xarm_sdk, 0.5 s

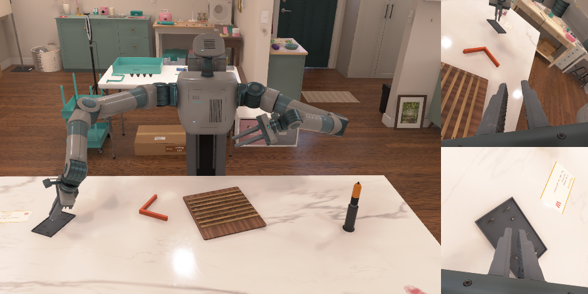R 685 -616 819, -13 -50 -86, -88 -34 33, 10. L 448 120 1028, -1 -91 -42, -70 -29 65, 24. Base. Camera 1974 -41 1775, -89 5 -45, 5 100 3
right.set_servo_cartesian([685.2, -616.1, 818.9, 158.8, -23.0, -60.1])
right.set_gripper_position(70)
left.set_servo_cartesian([448.3, 120.2, 1027.6, 122.8, -39.3, -22.9])
left.set_gripper_position(162)
base.move(0.0, 0.0, 0.0)

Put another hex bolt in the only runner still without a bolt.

right.set_servo_cartesian([700.0, -606.5, 816.5, 165.8, -52.2, -87.5])
left.set_servo_cartesian([448.6, 120.6, 1028.0, 122.7, -39.4, -22.8])
base.move(0.0, -0.1, 0.0)
